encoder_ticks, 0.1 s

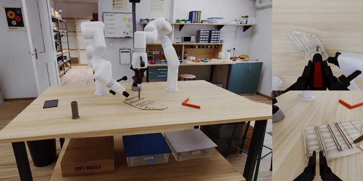R joints 134 -6 -127 150 56 57 -147, 335 -145 836, -27 71 -65, 94 35 -1, 8. L joints -71 -24 108 103 24 70 30, 419 -56 999, 2 -1 -100, 0 -100 1, 28. Camera 1562 -282 1245, -94 17 -30, 17 98 0
3573,1982,601,3759,2679,2692,370,8,1239,1769,3276,3216,2324,2841,2391,28

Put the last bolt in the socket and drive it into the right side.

3589,2045,632,3786,2718,2668,384,9,1231,1767,3275,3250,2331,2809,2367,0
